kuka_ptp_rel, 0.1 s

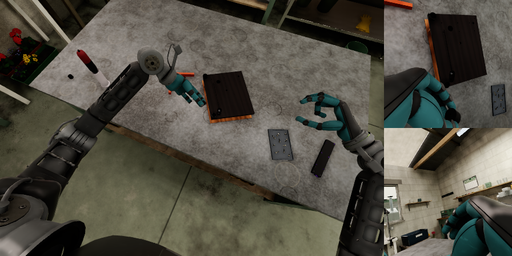R joints 13 34 -1 101 110 -54 -17, 550 -197 305, 3 91 -41, 81 22 55, 36, tips 15 21 125, 24 73 125, 6 72 126, -10 40 66. L joints 28 35 -23 102 77 -87 86, 502 112 218, -33 -89 -32, -55 -10 83, 14, tips 15 -32 125, 24 -63 126, 7 -59 125, -10 -43 55. Torso joints 359. Base. Camera 212 22 737, 33 14 -93, 40 -92 0

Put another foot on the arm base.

R: PTP_REL {A1 -2.49, A2 -2.84, A3 0.37, A4 0.55, A5 1.56, A6 0.56, A7 -1.54}
R: GRIP(38.1)
L: PTP_REL {A1 -0.82, A2 -1.26, A3 0.03, A4 1.37, A5 -0.64, A6 1.27, A7 4.58}
L: GRIP(0.0)
